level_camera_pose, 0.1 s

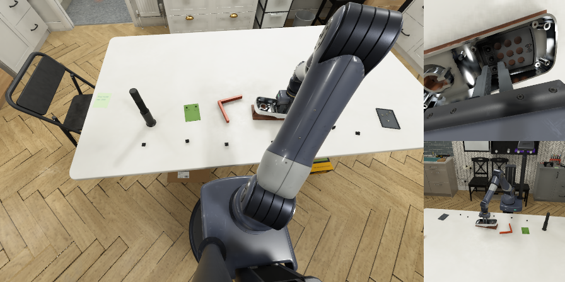R 339 644 498, 1 100 0, 100 -1 -3, 15. Base. Camera 676, 0 88 47, 100 0 0
R585661375501600500600499497015 B500500500

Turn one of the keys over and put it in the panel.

R585661374501600500600499497030
